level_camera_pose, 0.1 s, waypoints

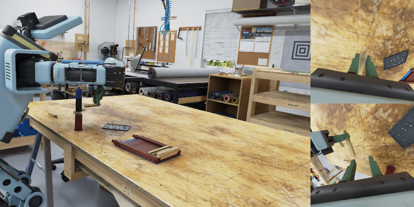R -317 267 1525, -38 83 41, 57 56 -60, 36. L -358 352 1668, 16 97 -19, 79 -24 -57, 18. Base. Camera 447, 1 19 98, 100 -6 0
R421567631462583541557556440036 L410588667516597481579476443018 B500500500

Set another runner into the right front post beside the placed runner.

R419563634453572551548570447036 L411581660535585461564448443000
